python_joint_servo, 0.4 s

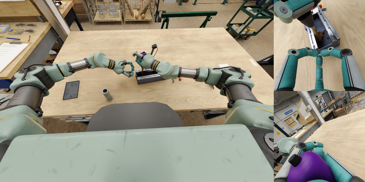R joints 63 40 -90 108 -39 -25 -88, 583 -5 184, 65 76 -3, 32 -31 -90, 12, tips 0 3 136, -13 -8 57, 19 -13 85. L joints 69 35 -89 90 -78 40 -146, 537 3 69, 10 -80 -58, -98 -17 7, 8, tips 0 12 133, 10 -6 133, -10 -6 132. Torso joints 322. Base. Camera 93 -3 579, 49 -2 -87, -5 -100 0
right.servo_j([1.103, 0.705, -1.567, 1.889, -0.680, -0.443, -1.528])
right.gripper.move(0.012)
right.move_thumb(0.000, 0.003, 0.136)
right.move_index(-0.013, -0.008, 0.057)
right.move_middle(0.019, -0.013, 0.085)
left.servo_j([1.197, 0.615, -1.548, 1.570, -1.367, 0.700, -2.553])
left.gripper.move(0.008)
left.move_thumb(0.000, 0.012, 0.133)
left.move_index(0.010, -0.006, 0.133)
left.move_middle(-0.010, -0.006, 0.132)
torso.move(0.322)
base.move(0.000, 0.000, 0.000)

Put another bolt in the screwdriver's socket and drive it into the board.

right.servo_j([0.992, 0.704, -1.377, 1.818, -0.980, -0.112, -1.460])
right.gripper.move(0.000)
right.move_thumb(0.000, 0.006, 0.134)
right.move_index(0.014, 0.013, 0.020)
right.move_middle(-0.021, 0.000, 0.022)
left.gripper.move(0.007)
left.move_thumb(0.000, 0.011, 0.133)
left.move_index(0.010, -0.005, 0.133)
